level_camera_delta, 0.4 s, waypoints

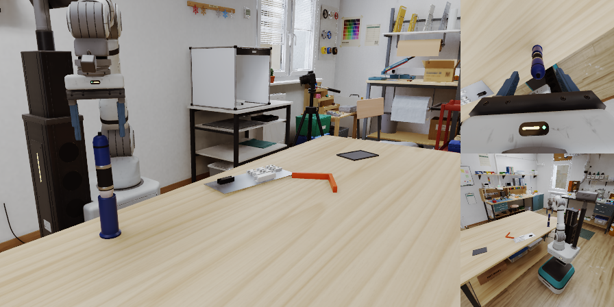R -277 148 746, 1 100 0, -94 1 -35, 77. Base. Camera 1147, 0 25 97, 100 0 0

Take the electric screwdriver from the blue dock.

R500525499500500500499 B501500500
